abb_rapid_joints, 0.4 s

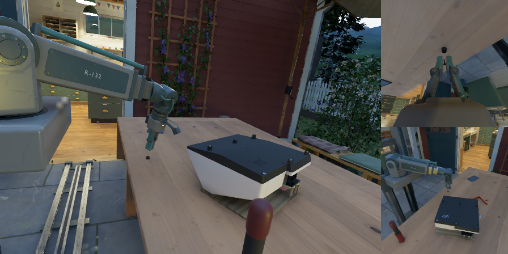R joints -31 77 23 23 14 -81 -107, 428 296 821, -18 18 -97, -70 -72 0, 6. Torso joints 668. Base. Camera 261 -583 1163, 35 90 -26, 94 -33 10
MoveAbsJ [-31.4,76.6,22.8,23.3,14.5,-80.7,-107.4], vmax, fine, tool0;
g_MoveTo 6.1;
Set_torso [668.4];
Set_base [0.0,0.0,0.0];

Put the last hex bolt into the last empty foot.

MoveAbsJ [-31.4,74.5,25.7,26.2,14.6,-78.6,-108.0], vmax, fine, tool0;
g_MoveTo 0.5;
